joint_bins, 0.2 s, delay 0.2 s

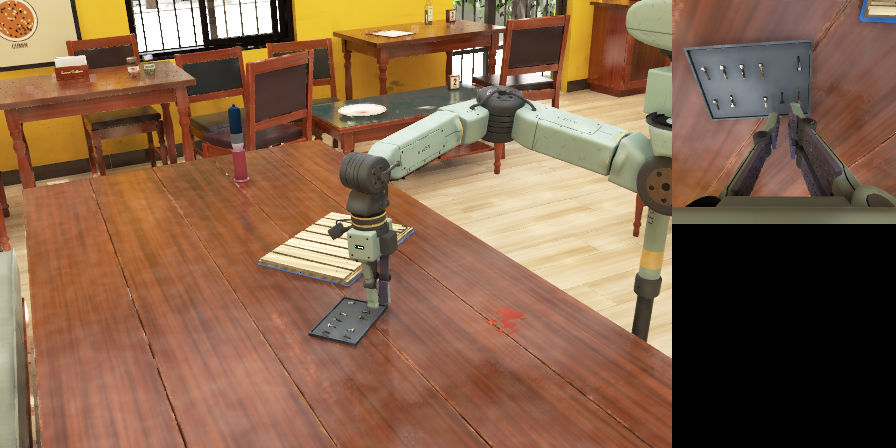R joints 70 102 -96 92 -75 85 74, 721 -214 43, -4 4 -100, -81 -59 1, 11. Torso joints 595. Base. Camera 1226 836 690, -35 -85 -39, -92 40 -5

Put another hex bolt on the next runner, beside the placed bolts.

128 128 128 128 128 128 128 24 128 128 128 128
